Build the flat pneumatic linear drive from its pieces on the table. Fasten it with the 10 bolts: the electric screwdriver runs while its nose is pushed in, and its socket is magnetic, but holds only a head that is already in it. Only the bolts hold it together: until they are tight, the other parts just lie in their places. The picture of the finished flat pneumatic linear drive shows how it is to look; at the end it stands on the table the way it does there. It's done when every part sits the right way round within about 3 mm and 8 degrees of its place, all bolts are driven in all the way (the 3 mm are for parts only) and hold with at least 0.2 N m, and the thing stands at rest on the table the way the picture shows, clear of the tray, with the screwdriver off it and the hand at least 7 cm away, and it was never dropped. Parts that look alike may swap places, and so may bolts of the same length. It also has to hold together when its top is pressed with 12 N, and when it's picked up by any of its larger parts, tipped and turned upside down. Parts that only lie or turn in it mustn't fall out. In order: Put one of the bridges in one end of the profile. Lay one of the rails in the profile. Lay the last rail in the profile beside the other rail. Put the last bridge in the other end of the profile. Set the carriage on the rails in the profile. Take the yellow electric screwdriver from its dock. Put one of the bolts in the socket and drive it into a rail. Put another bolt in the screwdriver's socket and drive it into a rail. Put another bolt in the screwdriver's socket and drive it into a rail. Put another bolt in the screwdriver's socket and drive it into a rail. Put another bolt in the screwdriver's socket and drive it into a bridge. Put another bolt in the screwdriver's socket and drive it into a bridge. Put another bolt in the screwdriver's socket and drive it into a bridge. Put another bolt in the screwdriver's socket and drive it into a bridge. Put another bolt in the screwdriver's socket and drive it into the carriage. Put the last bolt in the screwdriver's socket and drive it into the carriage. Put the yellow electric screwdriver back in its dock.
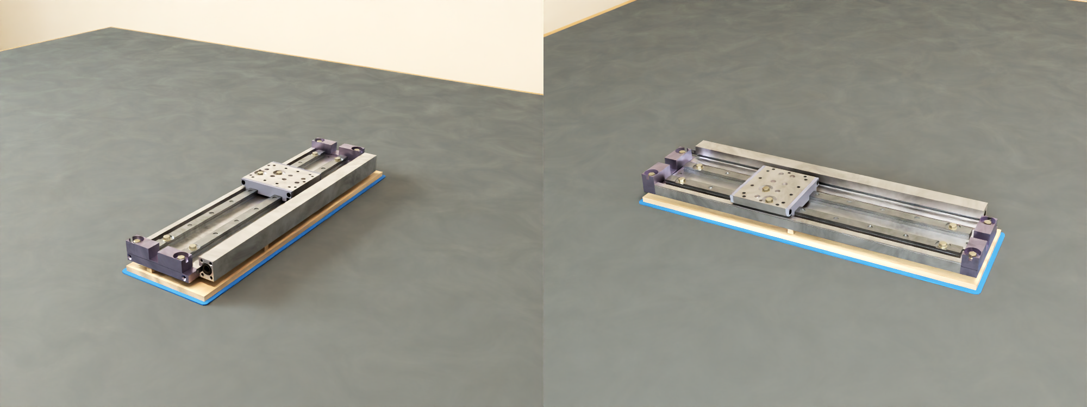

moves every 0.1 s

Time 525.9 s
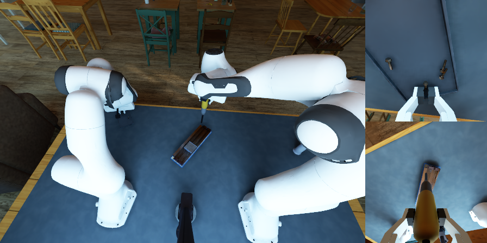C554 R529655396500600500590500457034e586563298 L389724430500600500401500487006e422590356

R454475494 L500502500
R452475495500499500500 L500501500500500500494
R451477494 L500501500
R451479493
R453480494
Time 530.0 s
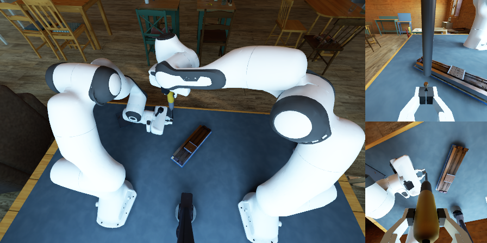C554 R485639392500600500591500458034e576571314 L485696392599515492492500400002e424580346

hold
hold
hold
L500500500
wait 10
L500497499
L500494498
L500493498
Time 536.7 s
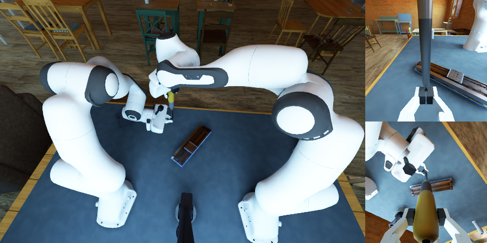C554 R485639393499600499579501562034e578572317 L486691392599515492492500400002e424577343

hold
hold
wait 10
L500500499500500500514
L500500499500500500507
hold
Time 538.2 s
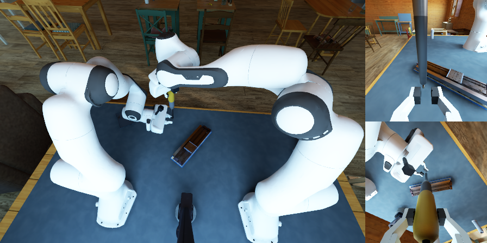C554 R485639393500600500579500561034e577572317 L486691391599515492492500400015e424577343

L500500501
hold
hold
L500501500
L500506500
L500510499
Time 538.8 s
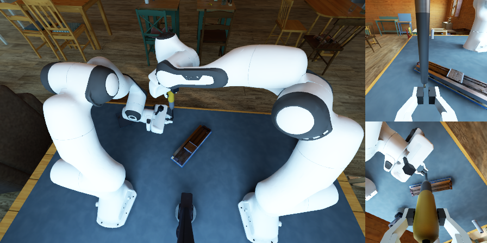C554 R485639393500600500579500562034e577572317 L486692392599515492492500400008e424577343

L500511499
L500509500
L500505501
hold
hold
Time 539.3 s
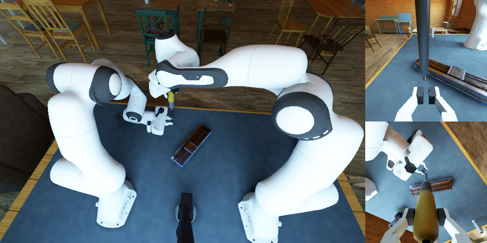C554 R485639393500600500579500562034e577572317 L486696392599515492492500400008e424580346

hold
hold
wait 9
R502499500
R510498499
R517498495
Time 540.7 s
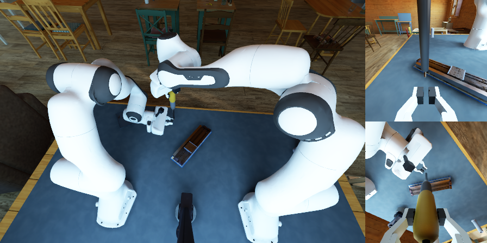C554 R488639392500600500579500562034e578571316 L486696392599515492492500400008e424580346

R517502483
R512508469 L500500500
R509512458
R509515454
R507514453
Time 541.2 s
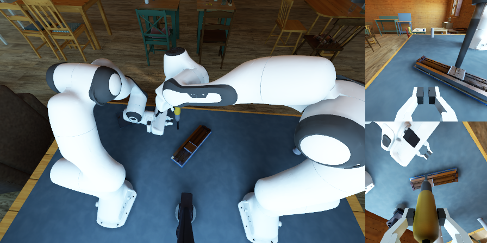C554 R494645373499600500579501561034e581563298 L486696392599515492492500400008e424580346

R506513453
R506512452
R507512452
R507513453
R508514455
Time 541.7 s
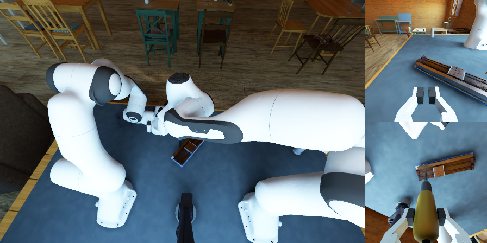C554 R497652350499600500579501561034e581561274 L486696392599515492492500400008e424580346

R507515458e503503463
R505516463
R503517473
R502518484
R500517493
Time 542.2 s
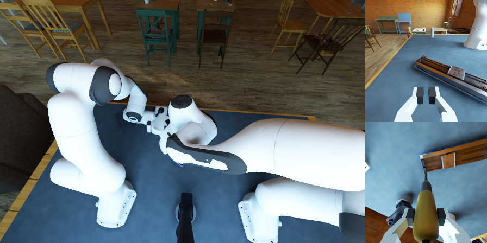C554 R500662333500600500579500561034e583562262 L486696392599515492492500400008e424580346

R500514497500499500500
R500506500
R500501500
hold
hold
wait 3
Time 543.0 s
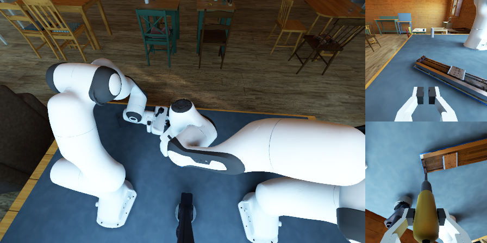C554 R500665333500600500578500562034e582562264 L486696392599515492492500400008e424580346

hold
hold
hold
hold
hold
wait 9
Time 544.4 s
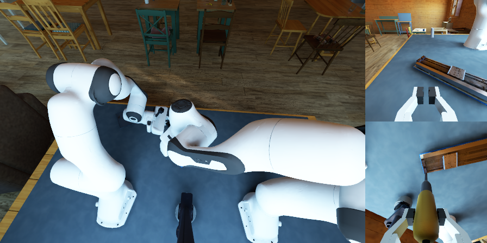C554 R500665333500600500578500562034e582562264 L486696392599515492492500400008e424580346

hold
hold
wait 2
R499500499
R499501499
R499502499
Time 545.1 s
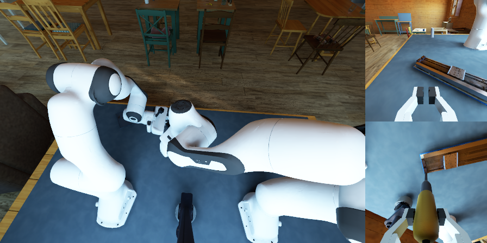C554 R500666333500600500578500562034e582562264 L486696392599515492492500400008e424580346

R499502500
R499501500
R499501500
hold
R500501499
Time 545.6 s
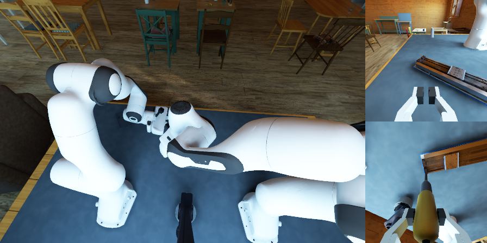C554 R499667332500600500578500562034e582562265 L486696392599515492492500400008e424580346

hold
hold
hold
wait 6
L498500500
R500501500 L488498502
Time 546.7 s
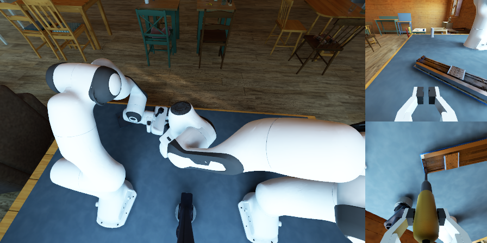C554 R499667332500600500578500562034e582562265 L485696392599515492492500400008e424580346

R500503501 L475497504499500501505
R501503501 L461499508495499507500
R501502500 L454504511490498514500
R500502499 L450508516485495520500
R500503499 L450512518482493523497
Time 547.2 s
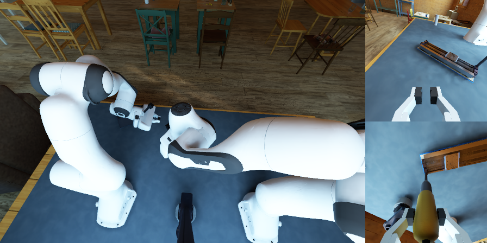C554 R499668332500600500578500562034e581561266 L465697396595531493498485401013e419576342

L449511518482491525500
R500504499 L449510517483490526500
R500504499 L449510520484488526500
R500504499 L448512521485486526500
L448512521487485526500
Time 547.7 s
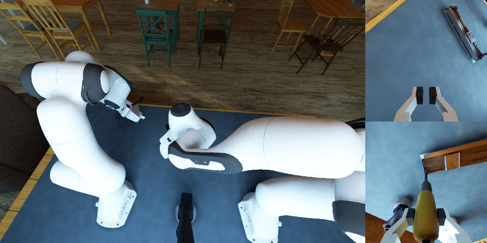C554 R499669332500600500578500562034e581561267 L434704407570571494535459416009e418574339

R501504499 L449512520488484526500
L450511520490482526500
R500504499 L450510518491481525500e511505506
L449508518493480525500
L448507518495479526500
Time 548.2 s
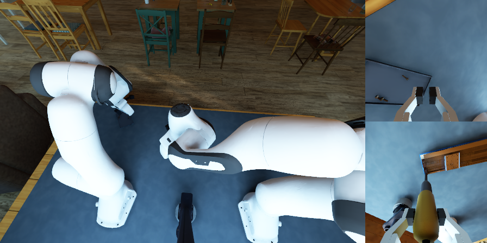C554 R499669332500600501578500562034e581561267 L406709417533594497577471444009e421576342

L448508519497479525500
L452511518498480524500e521518518
L462516514499483519500e531525521
R500504500 L475519511500488514500e537530521
L486519506501494508500e530528517
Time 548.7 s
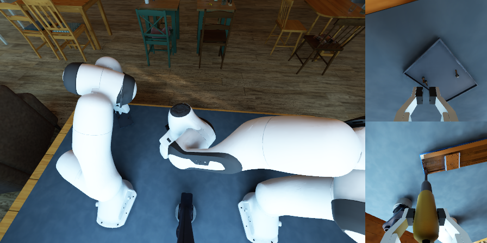C554 R499670332500600500578500562034e581561267 L386716424502600499596498471009e433587352

L496517503e519520511
L499510501
hold
R500504499
hold
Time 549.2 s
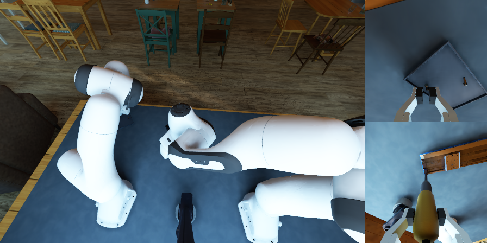C554 R499670332500600500578500562034e581561268 L385720424500600500596500471009e438592355

L501500500
hold
R501504499
hold
hold
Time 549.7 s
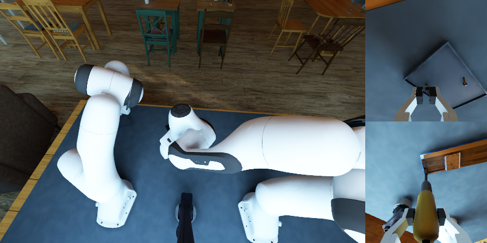C554 R499670332500600500578500562034e581561268 L385720424500600500596500471009e438592354

hold
hold
hold
hold
R500503500
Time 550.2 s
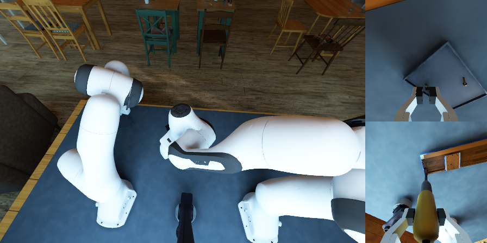C554 R499670332500600500578500562034e581561268 L385720424500600500596500471009e438592354

R500503499
hold
hold
R501504500
hold
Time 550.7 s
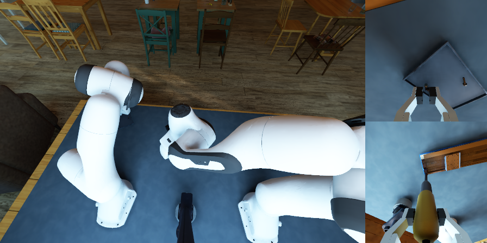C554 R499670332500600500578500562034e581561268 L385720424500600500596500471009e438592354

R500503500
hold
hold
R501504500
hold
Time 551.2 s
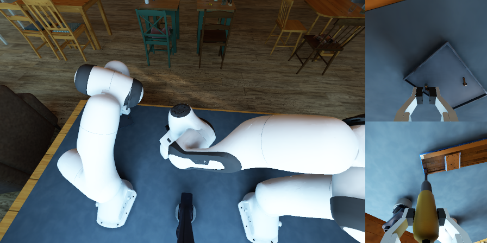C554 R499671333500600500578500562034e581561268 L385720424500600500596500471009e438592354

hold
hold
hold
hold
hold
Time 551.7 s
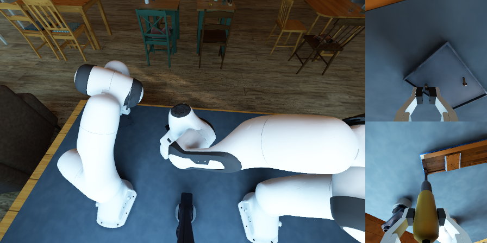C554 R499671332500600500578500563034e581561268 L385720424500600500596500471009e438592354

hold
hold
hold
hold
hold
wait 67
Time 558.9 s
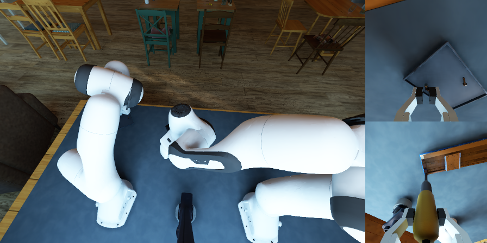C554 R499671333500600500578500562034e581561268 L385720424500600500596500471009e438592354

hold
hold
hold
hold
hold
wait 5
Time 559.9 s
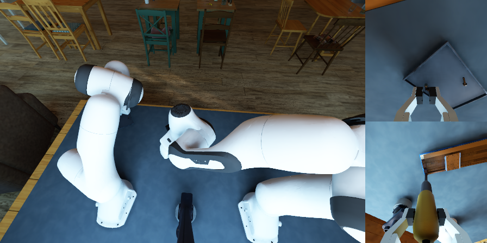C554 R499671333500600500578500562034e581561268 L385720424500600500596500471009e438592354

R500502499 L500501500
R500499499 L500504500
R500495499 L500507499
R500489500 L500507499
R500480501 L499504500
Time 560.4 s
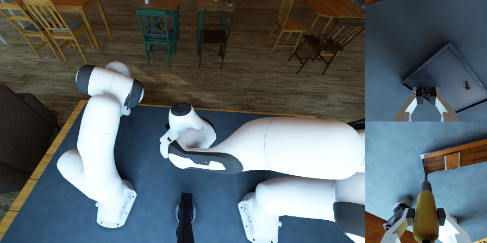C554 R499669332500600500578500562034e582561266 L386722424500600500596500471009e438593356

R499471504 L499503500
R498469510 L500503499
R497473526 L501503499
R496478542 L500503500
R496481550
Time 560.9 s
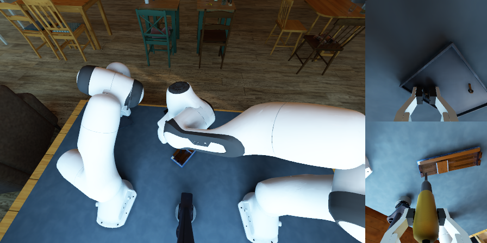C554 R498654345500600500578500562034e582561268 L385724424500600500596500471009e438594356

R496481551 L500502500500500500491
R495482552
R494482552
R492483551
R491483550
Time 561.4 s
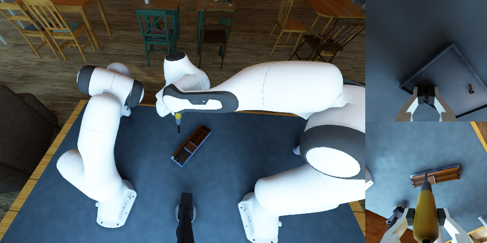C554 R494644373500600500578500562034e581562292 L385724424500600500596500471006e438594357

R492483549
R493484545
R488489536
R483494525
R481498513
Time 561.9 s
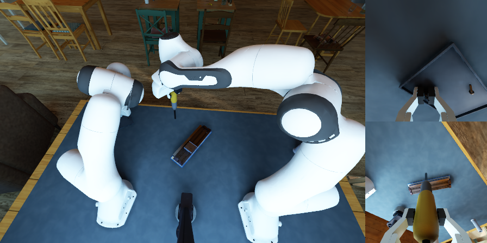C554 R489639392500600500579500562034e579570314 L385724424500600500596500471006e438594356

R484500505
R490500501
hold
hold
L500500500
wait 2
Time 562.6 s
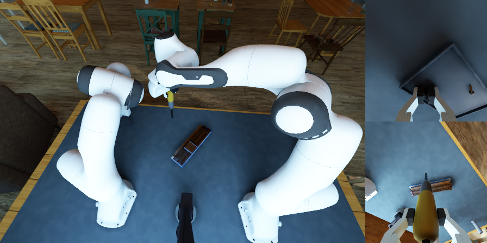C554 R485639393500600500578500562034e577572317 L385724424500600500596500471006e438594357

hold
L501494501500501500500
L501488502500503500500
L504489505500512500500
L508497506500522500500
L509501508500526500500
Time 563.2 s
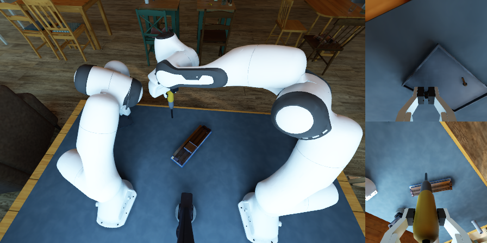C554 R485639393500600500578500562034e577572317 L387721426500600500589500454006e437592355

L508503509500525500500
L505505506500516500500
L502508502
L500506500
L500503500
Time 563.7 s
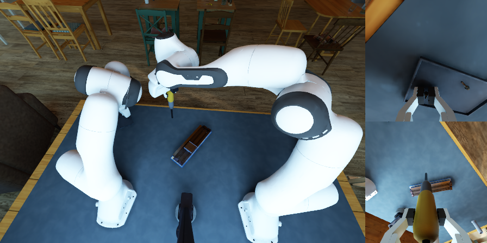C554 R485639393500600500578500562034e577572317 L389723428500600500575500434006e436594357

L500501501
L500502500
L500502500500501500500
L500501500500501500514
L500500500500500500504
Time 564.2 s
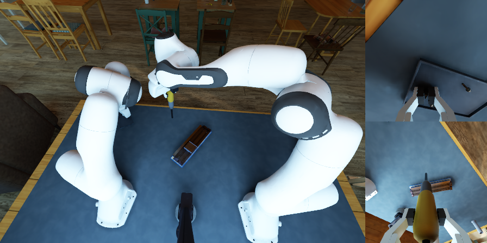C554 R485639393500600500578500562034e577572317 L390724428500600500575500434006e436594357

hold
hold
hold
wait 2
L499496500
L499491499
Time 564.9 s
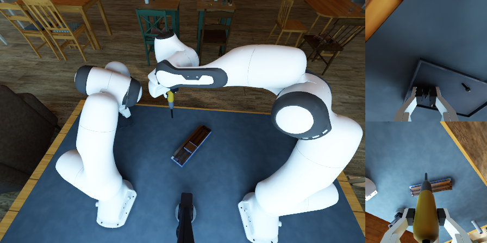C554 R485639393500600500578500562034e577572317 L390724428500600500575500434010e436594357

L497490496
L495493493
L493496492
L494497493
L496499495
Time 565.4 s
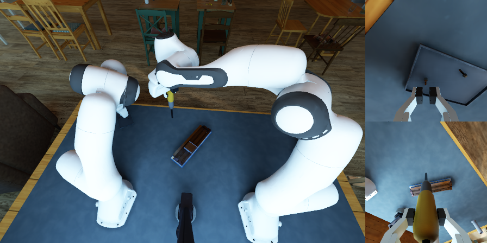C554 R485639393500600500578500562034e577572317 L387720425500600500575500434010e435590354

hold
hold
hold
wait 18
L500502500500500500503
L500505500500501500500
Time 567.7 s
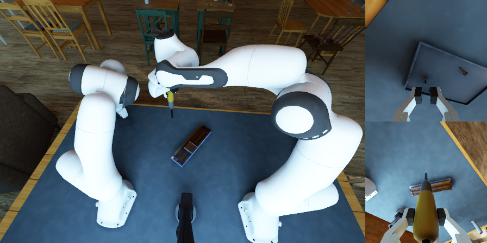C554 R485639393500600500578500562034e577572317 L387720425500600500575500434013e435590354

L500507500500501500495
L500505501
L500503501
L500502501
L500503500
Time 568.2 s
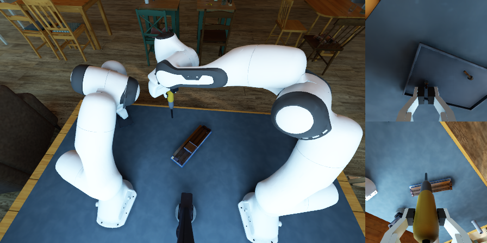C554 R485639393500600500578500562034e577572317 L386723425500600500574500433005e434592356

hold
L500502499
L500502499
L500502499500500500495
hold
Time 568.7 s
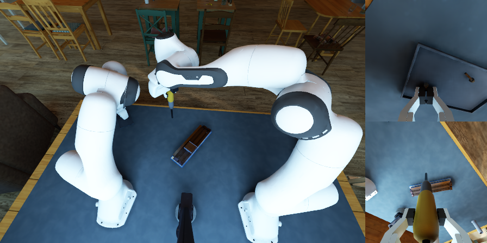C554 R485639393500600500578500562034e577572317 L387724425500600500574500433002e434593356

hold
hold
hold
hold
hold
